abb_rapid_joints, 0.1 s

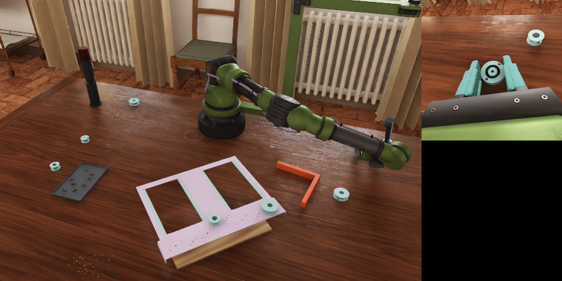R joints -46 86 66 57 -48 105 38, 0 485 781, -81 -24 -53, -28 96 0, 40. Camera 1028 359 1478, -76 -30 -58, -35 93 -1
MoveAbsJ [-45.7,86.2,65.6,56.9,-48.5,104.8,37.8], vmax, fine, tool0;
g_MoveTo 40.2;

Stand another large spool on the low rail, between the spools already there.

MoveAbsJ [-45.5,85.2,65.5,57.9,-48.5,104.1,38.7], vmax, fine, tool0;
g_MoveTo 38.3;
